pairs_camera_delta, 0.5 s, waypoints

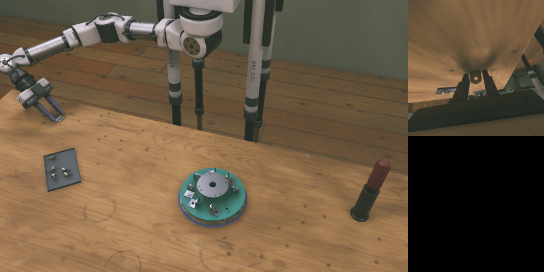R -514 -74 1301, 63 74 25, 48 -62 62, 30. Base. Camera 869, -1 -71 -70

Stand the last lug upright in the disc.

position x=+0 y=-13 z=-13 rotation rx=+0.1 ry=-0.1 rz=+0.0 grip=+3 | base forward=+0 left=+0 turn_left=+0.0
